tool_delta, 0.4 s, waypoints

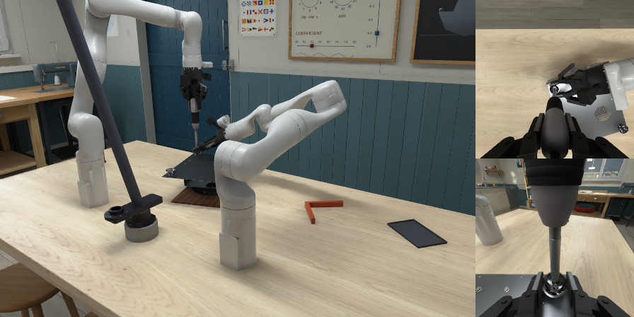R -165 461 1551, -86 44 27, 30 -1 95, 34. L -177 283 1553, -1 100 1, 80 1 -61, 31. Camera 599, -1 31 95, 100 2 0

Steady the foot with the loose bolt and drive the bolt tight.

R501500500500500500490 L500501509500500500490
